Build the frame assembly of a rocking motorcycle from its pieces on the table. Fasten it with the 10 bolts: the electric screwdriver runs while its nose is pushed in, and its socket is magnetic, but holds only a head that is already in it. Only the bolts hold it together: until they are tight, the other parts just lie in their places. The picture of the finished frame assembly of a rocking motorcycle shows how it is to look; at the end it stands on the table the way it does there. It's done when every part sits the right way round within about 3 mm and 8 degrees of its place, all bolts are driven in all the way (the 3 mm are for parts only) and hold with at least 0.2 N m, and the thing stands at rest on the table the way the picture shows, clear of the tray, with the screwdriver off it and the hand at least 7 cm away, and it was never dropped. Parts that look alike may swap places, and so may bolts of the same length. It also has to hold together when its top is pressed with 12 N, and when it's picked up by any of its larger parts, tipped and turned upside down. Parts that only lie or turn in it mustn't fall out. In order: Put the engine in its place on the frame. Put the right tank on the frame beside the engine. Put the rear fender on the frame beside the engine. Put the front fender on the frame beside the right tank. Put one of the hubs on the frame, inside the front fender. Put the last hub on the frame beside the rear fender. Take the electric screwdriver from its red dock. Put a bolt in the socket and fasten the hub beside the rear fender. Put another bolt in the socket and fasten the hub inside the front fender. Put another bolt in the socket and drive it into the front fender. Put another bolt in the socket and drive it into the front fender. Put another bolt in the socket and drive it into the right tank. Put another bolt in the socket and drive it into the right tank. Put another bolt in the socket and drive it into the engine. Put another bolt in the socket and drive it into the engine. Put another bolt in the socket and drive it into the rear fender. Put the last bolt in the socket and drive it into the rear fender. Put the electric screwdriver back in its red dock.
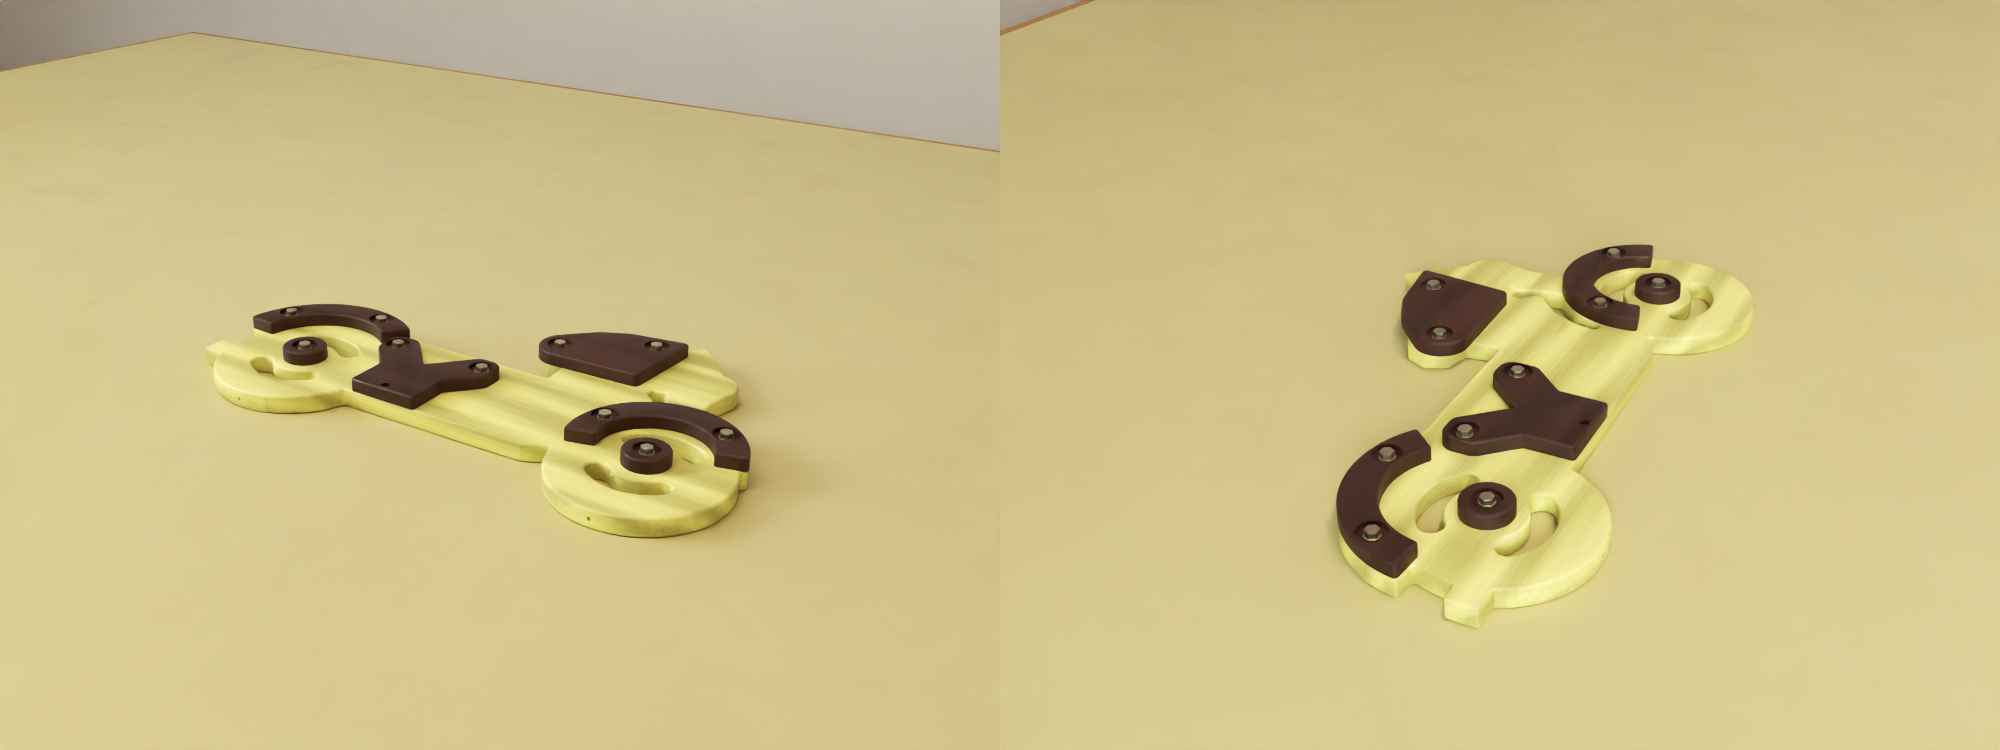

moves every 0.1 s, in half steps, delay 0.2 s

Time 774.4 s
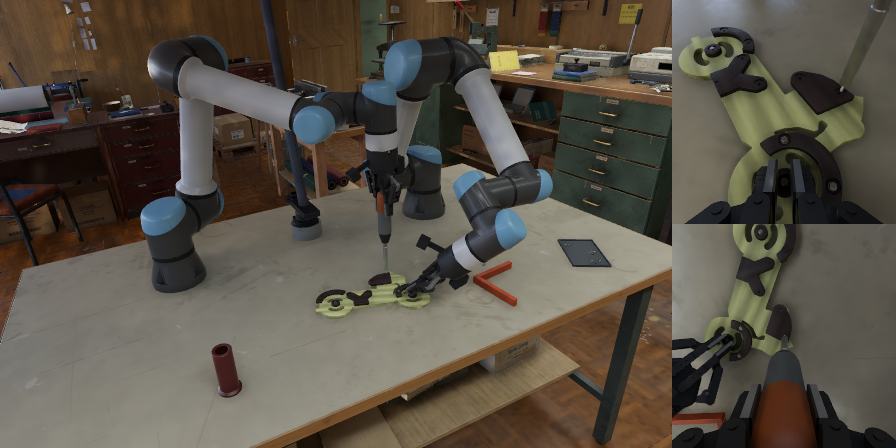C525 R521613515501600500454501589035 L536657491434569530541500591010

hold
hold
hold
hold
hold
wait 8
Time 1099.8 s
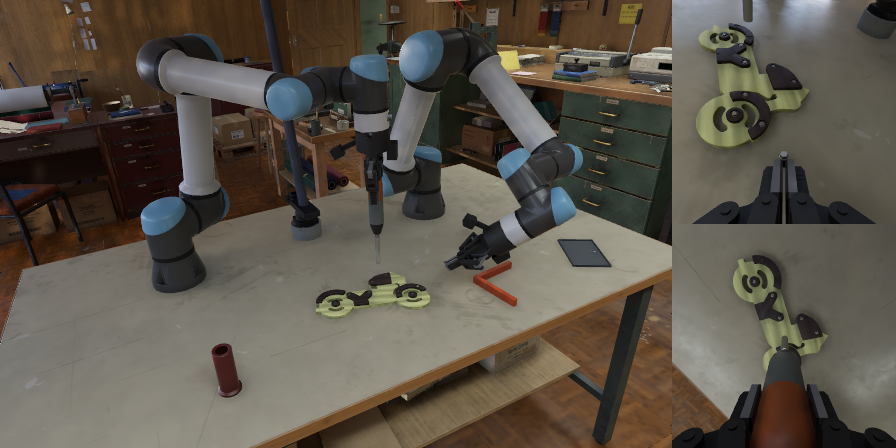C525 R515597497501600499520500598035 L556647500422558525522487597002

L400504479496514527500
L400504485496514525500
L409504493496512520500
L423502503499510515500
L446502508499504511500
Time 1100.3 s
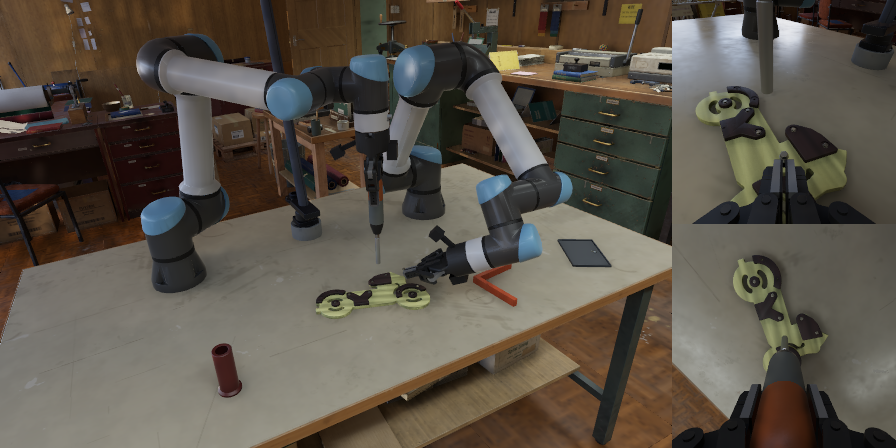C525 R515597497501600499520500598035 L531648494416541535537497593002

L467502509
L483502506
hold
hold
L500500500
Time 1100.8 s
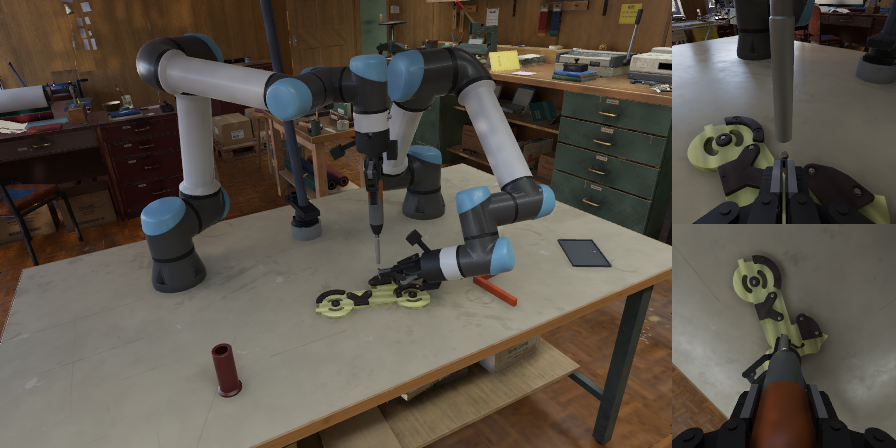C525 R514597497501600499520500598035 L518648496414535538541500591002

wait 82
R500500500
R500504500500504500500
R498510501500506500500
R497512499500506500500
R499510498500506500500
